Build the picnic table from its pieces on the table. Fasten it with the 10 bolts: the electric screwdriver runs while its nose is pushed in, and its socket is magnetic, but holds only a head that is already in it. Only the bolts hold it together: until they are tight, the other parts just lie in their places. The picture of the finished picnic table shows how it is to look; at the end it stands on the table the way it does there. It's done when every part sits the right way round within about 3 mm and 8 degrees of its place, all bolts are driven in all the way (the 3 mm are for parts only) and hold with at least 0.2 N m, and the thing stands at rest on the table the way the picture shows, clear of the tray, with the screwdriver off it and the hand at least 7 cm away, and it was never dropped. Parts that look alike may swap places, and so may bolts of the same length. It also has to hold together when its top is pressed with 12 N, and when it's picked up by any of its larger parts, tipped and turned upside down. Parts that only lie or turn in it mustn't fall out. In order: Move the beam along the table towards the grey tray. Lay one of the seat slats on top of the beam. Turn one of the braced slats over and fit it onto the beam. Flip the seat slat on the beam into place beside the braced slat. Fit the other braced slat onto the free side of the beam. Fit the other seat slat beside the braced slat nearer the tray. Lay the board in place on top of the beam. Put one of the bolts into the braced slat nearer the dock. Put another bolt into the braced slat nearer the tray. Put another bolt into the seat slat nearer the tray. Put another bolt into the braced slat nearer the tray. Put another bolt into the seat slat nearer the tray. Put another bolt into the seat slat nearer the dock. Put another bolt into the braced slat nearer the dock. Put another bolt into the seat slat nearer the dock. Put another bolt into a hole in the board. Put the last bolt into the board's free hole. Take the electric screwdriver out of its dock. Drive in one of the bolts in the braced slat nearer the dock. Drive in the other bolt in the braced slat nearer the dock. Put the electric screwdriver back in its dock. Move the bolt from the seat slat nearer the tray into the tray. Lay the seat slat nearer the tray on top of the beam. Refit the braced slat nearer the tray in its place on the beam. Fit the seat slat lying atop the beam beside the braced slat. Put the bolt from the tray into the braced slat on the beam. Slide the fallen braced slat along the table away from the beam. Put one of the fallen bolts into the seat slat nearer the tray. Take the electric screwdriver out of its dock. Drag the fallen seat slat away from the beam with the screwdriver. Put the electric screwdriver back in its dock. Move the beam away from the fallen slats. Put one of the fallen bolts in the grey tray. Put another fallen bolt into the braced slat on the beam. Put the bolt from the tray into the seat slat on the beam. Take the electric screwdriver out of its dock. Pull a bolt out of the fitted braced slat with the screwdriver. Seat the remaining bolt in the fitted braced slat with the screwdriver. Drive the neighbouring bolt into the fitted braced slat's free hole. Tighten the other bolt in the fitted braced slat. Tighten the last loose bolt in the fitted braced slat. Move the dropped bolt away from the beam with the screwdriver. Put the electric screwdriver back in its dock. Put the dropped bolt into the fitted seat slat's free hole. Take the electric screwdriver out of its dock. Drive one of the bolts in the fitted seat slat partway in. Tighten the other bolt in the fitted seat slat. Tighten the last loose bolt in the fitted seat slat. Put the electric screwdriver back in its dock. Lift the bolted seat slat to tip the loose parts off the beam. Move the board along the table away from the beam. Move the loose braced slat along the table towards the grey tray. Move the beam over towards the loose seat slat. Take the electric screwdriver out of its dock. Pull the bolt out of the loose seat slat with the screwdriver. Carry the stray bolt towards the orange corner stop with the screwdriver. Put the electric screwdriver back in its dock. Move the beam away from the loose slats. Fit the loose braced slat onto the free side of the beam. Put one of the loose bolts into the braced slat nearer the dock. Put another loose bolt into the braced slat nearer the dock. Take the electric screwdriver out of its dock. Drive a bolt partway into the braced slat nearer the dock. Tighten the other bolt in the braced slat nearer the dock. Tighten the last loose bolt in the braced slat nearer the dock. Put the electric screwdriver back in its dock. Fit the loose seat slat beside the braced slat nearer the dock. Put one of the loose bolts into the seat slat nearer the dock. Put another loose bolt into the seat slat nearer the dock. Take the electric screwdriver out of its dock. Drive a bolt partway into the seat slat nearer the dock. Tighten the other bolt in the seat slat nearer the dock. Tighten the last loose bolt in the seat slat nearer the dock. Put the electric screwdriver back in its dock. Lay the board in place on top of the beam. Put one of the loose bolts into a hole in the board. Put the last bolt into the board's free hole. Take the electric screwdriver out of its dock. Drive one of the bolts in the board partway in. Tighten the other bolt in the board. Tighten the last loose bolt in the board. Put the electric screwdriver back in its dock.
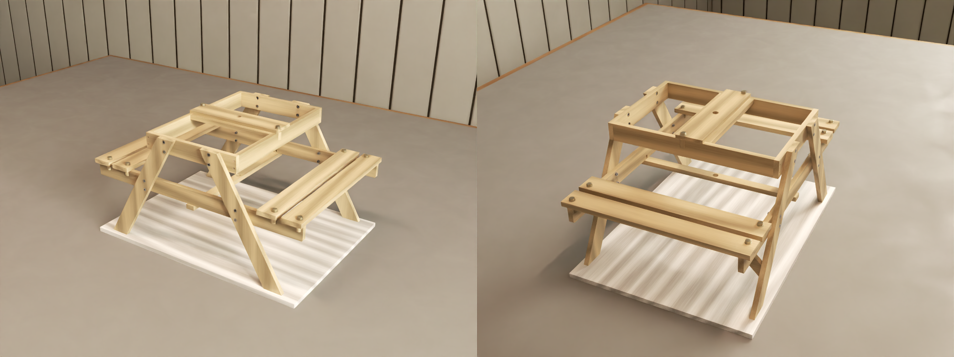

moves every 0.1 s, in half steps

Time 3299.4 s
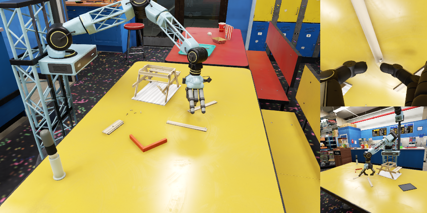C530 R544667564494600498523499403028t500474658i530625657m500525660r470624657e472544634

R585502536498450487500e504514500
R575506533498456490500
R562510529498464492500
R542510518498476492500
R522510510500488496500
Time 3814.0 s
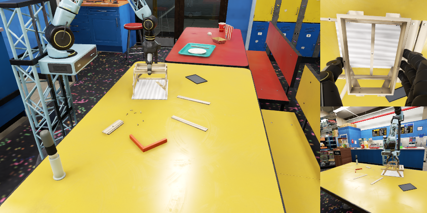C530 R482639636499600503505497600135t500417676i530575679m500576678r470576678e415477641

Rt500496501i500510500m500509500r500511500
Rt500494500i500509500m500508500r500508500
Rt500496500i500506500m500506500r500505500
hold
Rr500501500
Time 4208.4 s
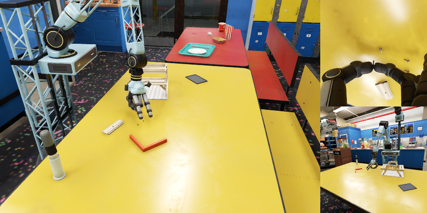C530 R461672555490598486558494419000t500487658i530620661m500510660r470619662e447496600

Rm500499499
hold
hold
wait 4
Rm500498499
R502494501502502501500i500497502r500497502
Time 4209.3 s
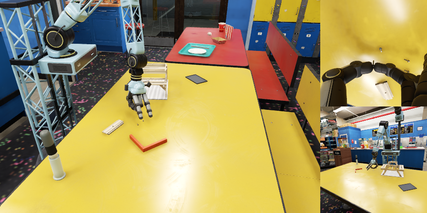C530 R461672555490598486558494419000t500487658i530620661m500510660r470619662e447496600

R505488503504508502500t500502499i500496503r500495503
R512480511506518506500i500495504r500495504
R523474521510528507500i500495504r500496503
R531472530512540511500r500496503
R537474533518550514500i500498501
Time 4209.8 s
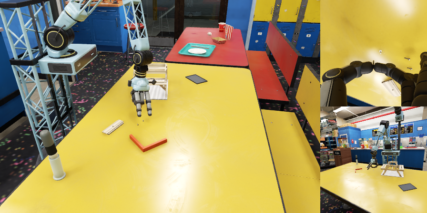C530 R465667559483598495539503408000t500487658i530613666m500510660r470613666e446495603

R540476535520556518500
R540476535521556520500i500499500
R543476539521554520500i500498501
R543476539522554523500
R543478539523554526500
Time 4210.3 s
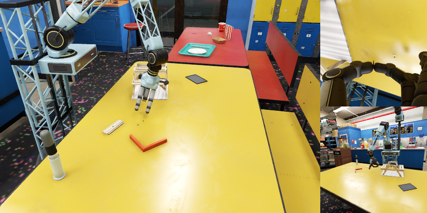C530 R476660570470592525487522403000t500487658i530611667m500510660r470611667e451501601

R543478539523554528500
R542476541526552532500
R543476539528550533500
R545476540527546535500e533556468
R544478541528542537500
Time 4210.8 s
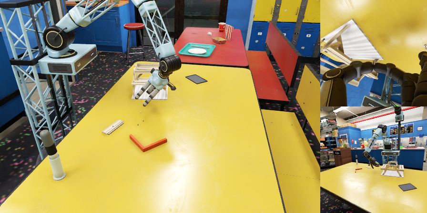C530 R488652582465573558438528427000t500487658i530610668m500510660r470611667e459513594

R546478545530540541500
R546478545532538542500
R543480546531534544500
R543482548533530545500
R536490539529522538500e519562456
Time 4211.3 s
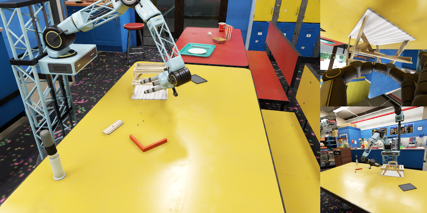C530 R500645595465540585410512457000t500487658i530610668m500510660r470611667e467530586

R527498530525516529500e510548447
R517506518517512518500e504536450
R509516509509508509500e500526462
R503516504e497518471
R502510501502502501500e497508476
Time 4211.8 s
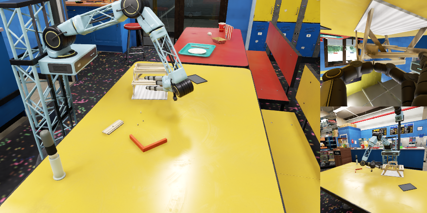C530 R504647600467524591406502466000t500487658i530610668m500510660r470611667e468539576

R501506498
Rm500497499
hold
hold
hold
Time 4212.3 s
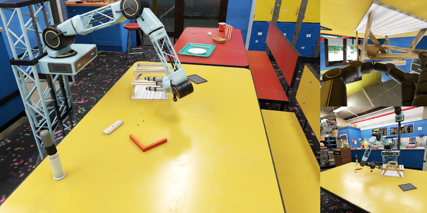C530 R504648600468523592406502466000t500487658i530610668m500510660r470611667e468539574

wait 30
R502502501m500497498
R502504501
R502504501
R500504500
hold
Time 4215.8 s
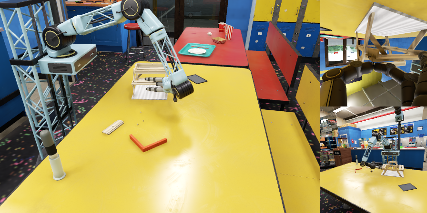C530 R505649600467523592406502466000t500487658i530610668m500510660r470611667e469540574

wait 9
R500502500
R500504500
hold
hold
Rm500498499
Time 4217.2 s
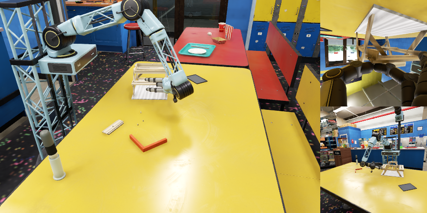C530 R505649600468523592406502466000t500487658i530610668m500510660r470611667e469540574

hold
Re496500491
hold
Rt500501499m500499499
Rt500501500m500499500
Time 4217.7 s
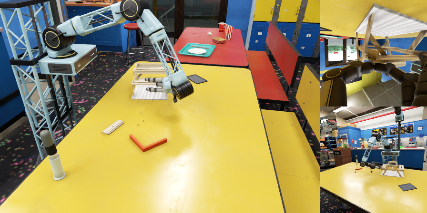C530 R505649600467523592406502466000t500487658i530610668m500510660r470611667e468540573

Rt500499500m500501500
hold
Rt500498500m500502500
Ri500505496m500502500r500505497
Ri500510493m500502500r500509493
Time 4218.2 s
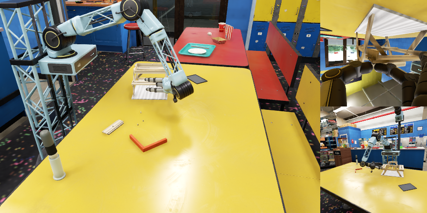C530 R505649600467523592406502466003t500486658i530612666m500512660r470614666e468540573

Ri500510492r500510492
Ri500508494r500508493
Ri500506496
Ri500504497r500503497
Rr500502498
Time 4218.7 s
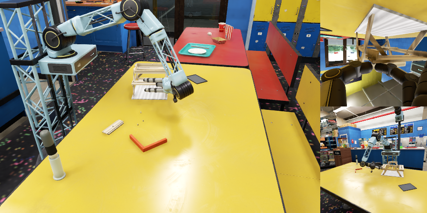C530 R505649600467523592406502466004t500486658i530624658m500512660r470623658e468540573

hold
Ri500503497
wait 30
R500494500
R501488498
R502484496
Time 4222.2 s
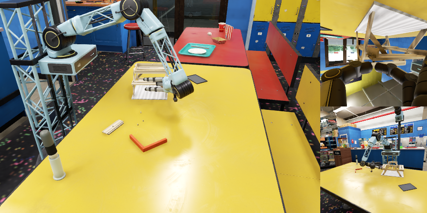C530 R505648600468523592406502466004t500486658i530622660m500512660r470624657e468539573

R502484492501498498500
R499484486500492496500
R496482478498486490500
R490488472499474481500
R484500466498462474500
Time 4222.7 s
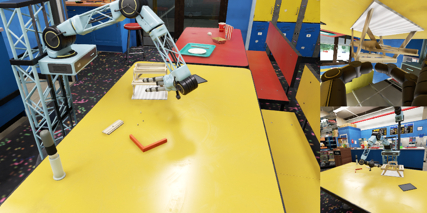C530 R503644594457528586413511453004t500485658i530622660m500513660r470624657e467537573

R479512466498454470500
R475518466498450465500
R472520467497448462500
R472518467497446464500
R470518468497444464500
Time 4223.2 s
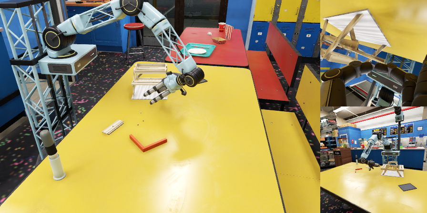C530 R496650584435547560450533420004t500485658i530622659m500513660r470624657e467535577

R469520470495446463500
R469520470495446463500
R470520468496446461500
R470518468496446461500
R467516469496446461500
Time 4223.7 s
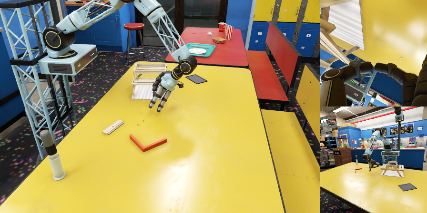C530 R487655574435572526507540408004t500485658i530622659m500513660r470624657e462521585

R467518469495446463500
R465518468493446462500
R465518468494446460500
R465516468496446461500
R463518467496446461500
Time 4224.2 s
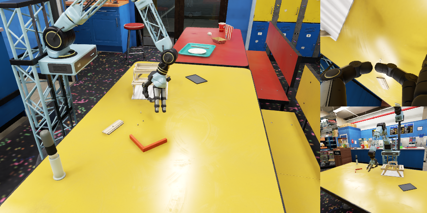C530 R479661564459591497561525425004t500485658i530622659m500513660r470624657e451503590

R461520468496446461500
R461522468496448461500
R464524465497452464500
R471524473498460470500
R476522481497468476500
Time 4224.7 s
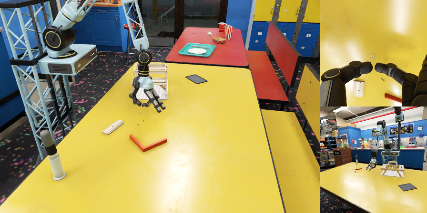C530 R471668556493598484591500458004t500485658i530622659m500513660r470624657e440492589

R485518490497480485500
R494516499499490493500
R498510499
hold
hold
hold
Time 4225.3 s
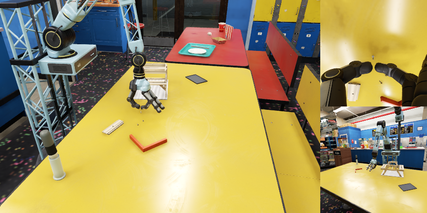C530 R469670555499599483593495465004t500485658i530622659m500513660r470624657e441492589

hold
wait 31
R500500500501506498500
R503500499503512499500
R509500500504522497500
R514498503506532497500
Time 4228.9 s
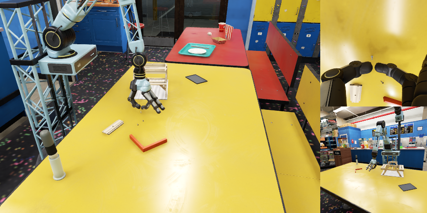C530 R470670555499599484590494456004t500485658i530622659m500513660r470624657e441493587

R518498505510542494500
R521498502511550492500
R520500504510552494500
R520502506510550494500
R516508504510544494500
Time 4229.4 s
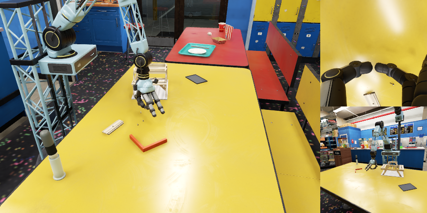C530 R476670556499600493561495421004t500485658i530622659m500513660r470624657e440493580

R513514500507534495500
R509516500505520496500
R506518501504510497500
R503514499
R495510497
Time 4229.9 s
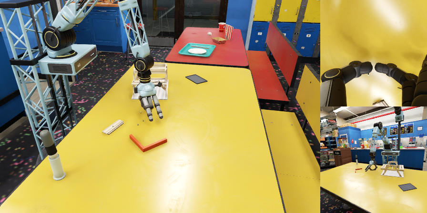C530 R478675557501600498545497411004t500485658i530622659m500513660r470624657e441497576

R459506483500500500500
R426502465
R437492469
R470484484
R495484497
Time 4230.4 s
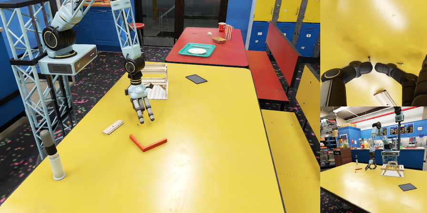C530 R467674551502600498545497411004t500485658i530622659m500513660r470624657e436494569

R500486500
R504482502
R507474504
R507468504
R507470504
